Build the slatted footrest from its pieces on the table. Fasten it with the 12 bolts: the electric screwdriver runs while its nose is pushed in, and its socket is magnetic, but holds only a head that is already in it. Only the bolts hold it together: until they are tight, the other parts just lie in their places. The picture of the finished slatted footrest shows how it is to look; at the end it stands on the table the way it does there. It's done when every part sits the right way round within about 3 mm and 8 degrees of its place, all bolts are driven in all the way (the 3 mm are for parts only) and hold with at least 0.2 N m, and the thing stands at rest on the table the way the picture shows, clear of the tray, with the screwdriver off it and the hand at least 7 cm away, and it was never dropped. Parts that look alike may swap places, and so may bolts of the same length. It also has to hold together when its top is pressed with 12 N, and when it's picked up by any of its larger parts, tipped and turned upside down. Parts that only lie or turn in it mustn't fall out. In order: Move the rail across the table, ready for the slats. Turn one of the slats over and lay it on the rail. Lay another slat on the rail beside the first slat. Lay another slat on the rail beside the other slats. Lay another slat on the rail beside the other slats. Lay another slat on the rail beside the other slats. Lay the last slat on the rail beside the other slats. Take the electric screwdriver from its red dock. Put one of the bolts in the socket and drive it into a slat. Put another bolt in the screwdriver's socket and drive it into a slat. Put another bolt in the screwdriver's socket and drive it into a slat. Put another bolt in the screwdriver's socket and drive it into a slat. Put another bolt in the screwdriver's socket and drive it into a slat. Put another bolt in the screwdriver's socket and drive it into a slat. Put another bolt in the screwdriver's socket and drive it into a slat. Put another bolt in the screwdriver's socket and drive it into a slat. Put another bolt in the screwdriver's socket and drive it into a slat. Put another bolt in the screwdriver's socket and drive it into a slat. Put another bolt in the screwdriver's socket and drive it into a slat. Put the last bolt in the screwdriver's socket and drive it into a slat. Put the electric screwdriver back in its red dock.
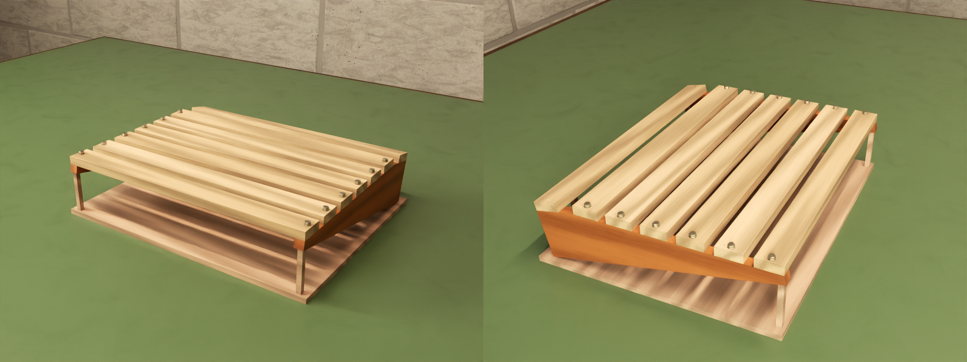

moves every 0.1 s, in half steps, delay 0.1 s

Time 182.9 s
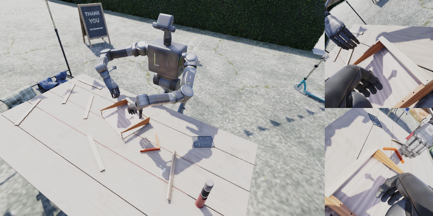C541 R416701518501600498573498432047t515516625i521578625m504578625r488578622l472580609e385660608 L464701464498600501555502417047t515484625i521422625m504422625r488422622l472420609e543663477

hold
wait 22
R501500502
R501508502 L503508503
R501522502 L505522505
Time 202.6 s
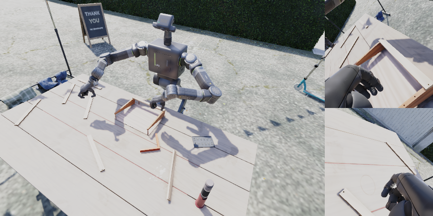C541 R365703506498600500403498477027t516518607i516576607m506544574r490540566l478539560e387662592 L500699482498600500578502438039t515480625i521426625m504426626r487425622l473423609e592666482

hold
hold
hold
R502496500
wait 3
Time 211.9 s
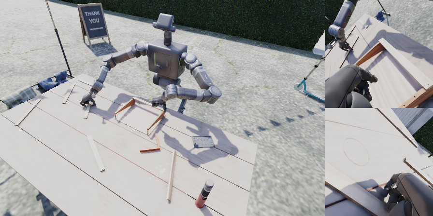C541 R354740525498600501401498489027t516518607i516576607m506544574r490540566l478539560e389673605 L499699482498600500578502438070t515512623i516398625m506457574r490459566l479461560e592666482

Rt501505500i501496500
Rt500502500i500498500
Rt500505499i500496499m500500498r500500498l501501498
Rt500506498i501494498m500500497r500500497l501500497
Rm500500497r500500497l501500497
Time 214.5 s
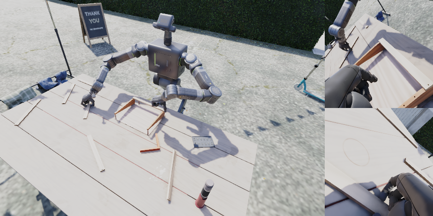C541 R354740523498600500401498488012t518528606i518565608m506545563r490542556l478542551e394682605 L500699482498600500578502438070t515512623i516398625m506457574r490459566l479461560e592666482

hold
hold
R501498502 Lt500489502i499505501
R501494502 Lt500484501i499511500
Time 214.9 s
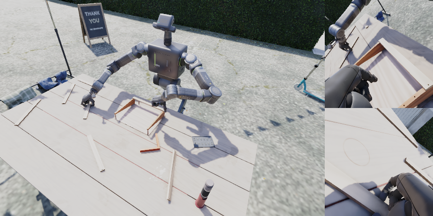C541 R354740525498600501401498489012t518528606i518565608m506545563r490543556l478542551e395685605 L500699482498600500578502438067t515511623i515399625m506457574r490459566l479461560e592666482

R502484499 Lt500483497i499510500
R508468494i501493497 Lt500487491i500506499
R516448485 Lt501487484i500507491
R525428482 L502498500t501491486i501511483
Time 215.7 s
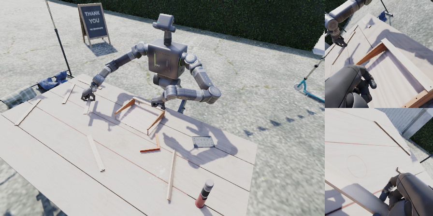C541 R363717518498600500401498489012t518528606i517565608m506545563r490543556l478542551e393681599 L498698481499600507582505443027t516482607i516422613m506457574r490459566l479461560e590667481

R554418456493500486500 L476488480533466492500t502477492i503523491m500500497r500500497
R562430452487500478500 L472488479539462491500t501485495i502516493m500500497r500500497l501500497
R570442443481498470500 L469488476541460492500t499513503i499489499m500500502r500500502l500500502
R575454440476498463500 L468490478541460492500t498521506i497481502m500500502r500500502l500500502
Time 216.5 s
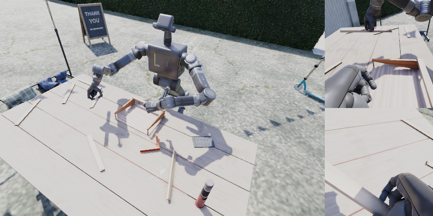C541 R392697494540589475408536483012t518528606i517565608m506545563r490543556l478542551e398681581 L486694472493582557600509499027t516482607i516424608m506457574r490460566l479461559e582669479

R582468438474498456500 L470490478541460492500
R581468440473498458500 L470490478541460492500
R579468441473498458500 L472492479539460491500
R579468439473498458500 L472490481539460491500
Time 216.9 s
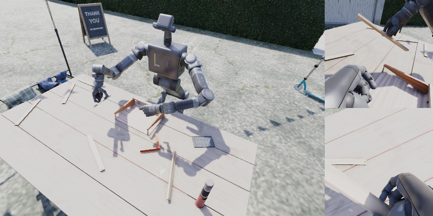C541 R409690481563567462423558474012t518528606i517565608m506545563r490543556l478542551e405686573 L479692468479564574596499528027t516483607i516423608m506457574r490460566l479461559e580670479

R578468437474498456500 L473490483539460491500
R576470435474498456500 L473490483541460492500
R578470435473498458500 L475492483541460492500
R582468436473500458500e551522468 L473492485539458491500e508498502
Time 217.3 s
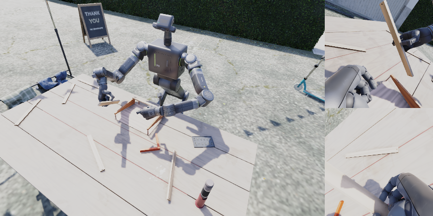C541 R423684469578542454440571462012t517528606i517565608m506545563r490543556l478542551e413689567 L474690464463545581586485548027t516483607i516423608m506457574r490460566l479461559e580672480

R583468438473500458500e539514477 L473490485539458491500
R573470448476500463500e520506486 L475488485541460492500
R558478459481500470500e508500494 L472490487542460490500
R536486472486500480500e499496498 L472492489542460490500
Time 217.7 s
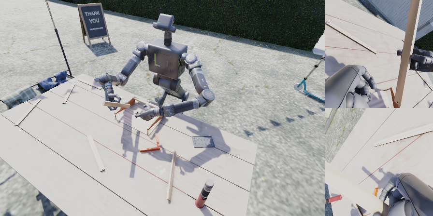C541 R440677456586511450461577450012t517528606i517565608m506545563r490543556l478542551e420692562 L468688461442525578569464563027t516483607i516423608m506457574r490460566l479461559e581671480

R520492484491500487500t499506498e494494500 L472490489539458491500
R507496496 L472490487541458492500
L472488487539462491500
L476490490535466492500
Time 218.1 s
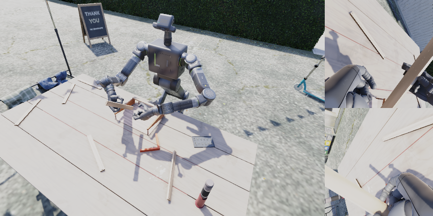C541 R444676453587502450467577446012t516528607i517565608m506545563r490543556l478542551e420691562 L462686457422508562545439565027t516483607i516423608m506457574r490460566l479461559e582668479

L479490493529472493500
L486492497520480495500
Rt501506498 L492494498513488497500
L498496500
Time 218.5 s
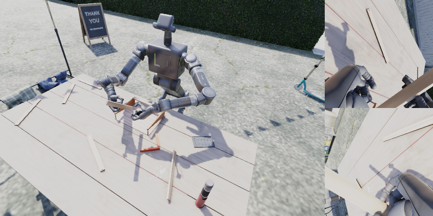C541 R444676453586502450467577446012t516528607i517565608m506545563r490543556l478542551e420691562 L459685455413502550533428561027t516483607i516423608m506457574r490460566l479461559e582665478

hold
hold
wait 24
R497498503499498498500
R494498507496496493500
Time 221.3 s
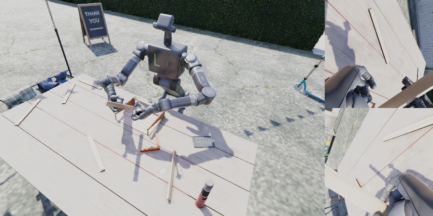C541 R444676453587502450467577446012t517528607i517565608m506545563r490543556l478542551e420691562 L459685455413502550533427560027t516483607i516423608m506457574r490460566l479461559e582665478

R492498508493492486500 L497498503
R489498510492490484500e499504506 L494498507
R489500510492490484500e492498506 L489498510
R489500510493490486500 L487496511
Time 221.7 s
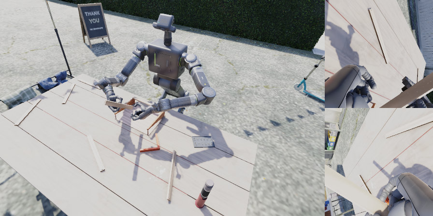C541 R442675454589492455477577441012t517528607i517565608m506545563r490543556l478542551e420692563 L458685455413502550533427560027t516483607i516423608m506457574r490460566l479461559e581665478

R494498507494494490500 L489496510
R499498504497498495500e496498501 L495498505
R501496502
hold
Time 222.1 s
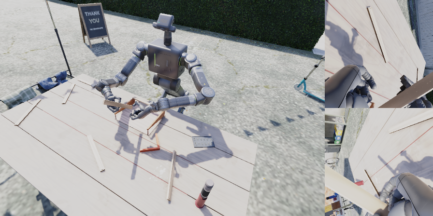C541 R441675455590486458483576438012t517528607i517565608m506545563r490543556l478542551e419692564 L456685456413502550533427560027t516483607i516423608m506457574r490460566l479461559e580665478

hold
hold
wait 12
Rt501506497
hold
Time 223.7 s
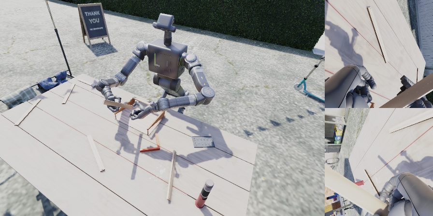C541 R441675455590486458483576438012t517528607i517565608m506545563r490543556l478542551e419692564 L456685456413502550533427560027t516483607i516423608m506457574r490460566l479461559e580665478

hold
hold
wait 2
L497498505
L492498508
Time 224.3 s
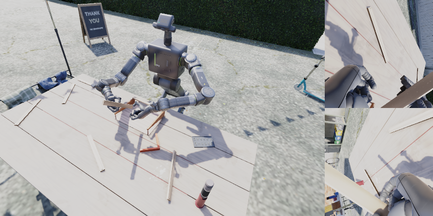C541 R441675455590486458483576438012t518528607i517565608m506545563r490543556l478542551e419692564 L456685456413502550533427560027t516483607i516423608m506457574r490460566l479461559e580665478

L481496512
L471496517
L462496521500502502500e469494492
L459496525
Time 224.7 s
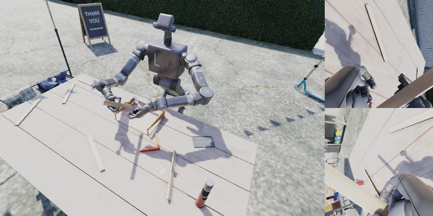C541 R441675455590486458483576438012t518528607i517565608m506545563r490543556l478542551e419692564 L451685459413502550533427560027t516483607i516423608m506457574r490460566l479461559e576664477

L459496523
L464498522
L468498519
L475498518
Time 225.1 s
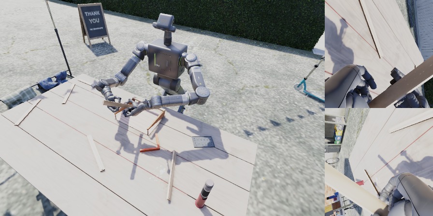C541 R441675455590486458483576438012t518528607i517565608m506545563r490543556l478542551e419692564 L444685463414501550534428560027t516483607i516423608m506457574r490460566l479461559e571663476

L484498515
Rt499506498 L491496510
L497496505500500500500
hold
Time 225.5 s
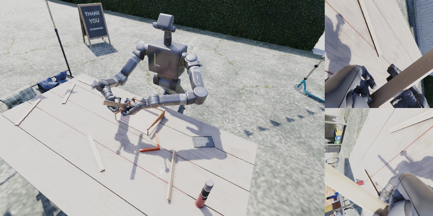C541 R441675455590486458483576438012t517528607i517565608m506545563r490543556l478542551e419692564 L441685465414501550534427560027t516483607i516423608m506457574r490460566l479461559e568663475

hold
Lt500499500i500501500
Lt501494500i501505500
hold
Li501505500
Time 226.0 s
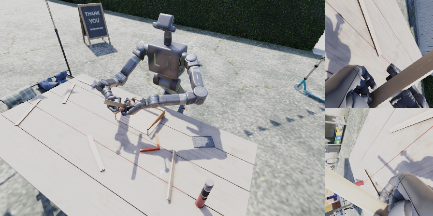C541 R441675455590486458483576438012t517528607i517565608m506545563r490543556l478542551e419692564 L441685465414501550534427560025t516481607i516425608m506457574r490460566l479461559e568663475

Li500503500
hold
Rt501506498 Lt500502500
Rt501506497 Lt500500499i501504499m500500499r500500499
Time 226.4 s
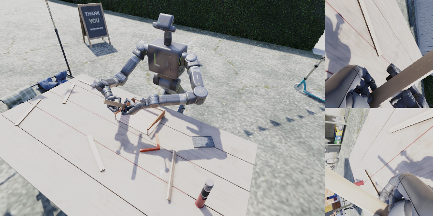C541 R441675455590486458483576438012t517528607i517565608m506545563r490543556l478542551e419692564 L441685465414501550534427560018t517477607i517430608m506457574r490460566l479461559e568663475

Lt500496498i501507498m500500497r500500497l500500498
Lt500493498i501509497l501500497
Lt500492498i501508497m500500497r500500497
Lt501494499m500500497r500500497l501499497
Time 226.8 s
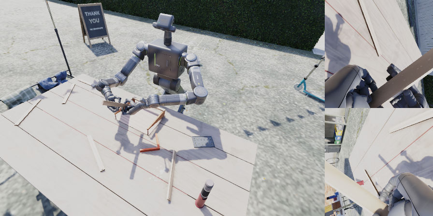C541 R441675455590486458483576438012t518528607i517565607m506545563r490543556l478542551e419692564 L441685465414501550534427560012t517474605i518436606m506457571r490460563l479461557e568663475

Lt501493499i501507498m500500497r500500497
Lt501493498i501508498m500500497r500500497l500500498
Lt501492498i502509498m500500497r500500497l500500498
Lt501492497i502510497m500500497l500500498
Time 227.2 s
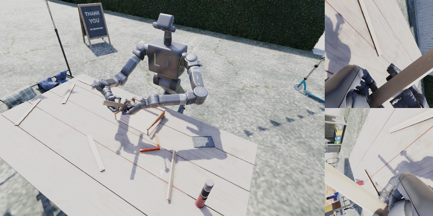C541 R441675455590486458483576438012t518528607i517565607m506545563r490543556l478542551e419692564 L441685465414501550534427560011t517472606i518436607m506457567r490460560l479460554e568663475

Lm500500497r500499497l500499498
Lm500500497l500499498
Lm500499498
Lr499499499l500499499
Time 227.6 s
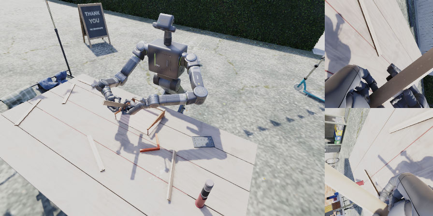C541 R441675455590486458483576438012t518528607i518565607m506545563r490543556l478542551e419692564 L441685465414501550534427560011t517472606i518436608m506457564r491459557l479459552e568663475

Lm500498499
Lr499499499
Lr500498499
hold
hold
hold
hold
Rt499506497
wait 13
Rt499505498i501494498
Rt500502499i501498499
Rt500499500i500501500 Li501510495
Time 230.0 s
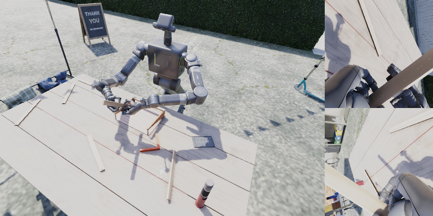C541 R441675455590486458483576438012t517528607i518565607m506545563r490543556l478542551e419692564 L441685465414501550534427560012t517472606i518436608m506455563r490457556l478459551e568663475

hold
Rt499498500i499502500
Rt500497500i500502500
Ri500502500
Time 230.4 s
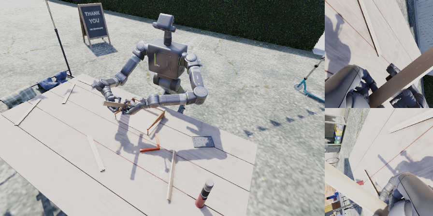C541 R441675455590486458483576438014t517526607i517567607m506545563r490543556l478542551e419692564 L441685465414501550534427560012t517472606i518436608m506455563r490457556l478459551e568663475

Lt500493497
Rt500499500i500502500
Rt499495500i499506500m500499504r500498504l500498503
Rm500498507r500499503l500499503
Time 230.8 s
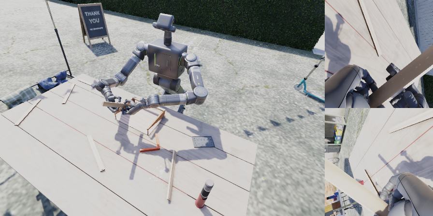C541 R441675455590486458483576438018t517524607i517569607m506545563r490543556l478542551e419692564 L441685465414501550534427560012t518472606i518436608m506455563r490457556l478459551e568663475

Rm500499509r500498507l501498506
Rr500500504l500500504
R497498503t500497500i500502500m500501504r500500504l500500503
R495500505m500500502r500500502l500500502
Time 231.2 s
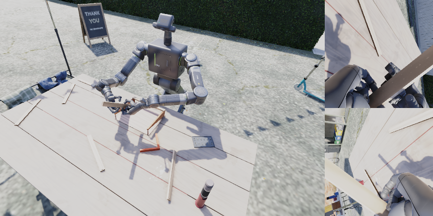C541 R441675455590486458483576438024t516520607i516574608m506543572r490541562l478540557e419692564 L441685465414501550534427560012t518472606i518436608m506455563r490457556l478459551e568663475

R483502510r500500502
R473504516m500500501
R459506523500498502500r500499501l500500501
R450510527501496504500r500499501
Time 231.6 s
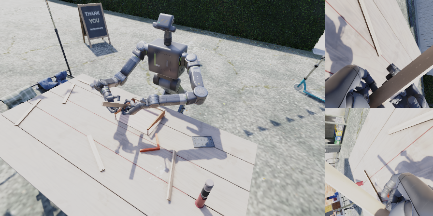C541 R437676457590486458483576438028t517517607i516576608m506543574r490541564l478540558e417692566 L441685465414501550534427560012t518472606i518436608m506455563r490457556l478459551e568663475

R445510530500488510500 L501498502
R450508529498482516500r500500501l501499501 L501500502496502499500
R456508528496472524500r500500501 L506502501491504494500
R467506527494464532500 L512506501482508489500
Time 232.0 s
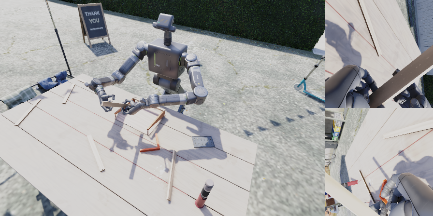C541 R427679462594493467483575436028t517517607i516576608m506544574r490540566l479539559e412687566 L441685465414502551534428560012t518472606i518436608m506455563r490457556l478459551e568663475

R471506526493458537500 L518508500471514483500
R475506527494456540500 L523514500460518478500
R475508527494454540500 L525514498455520474500
R477506527494454540500 L527520501451522473500
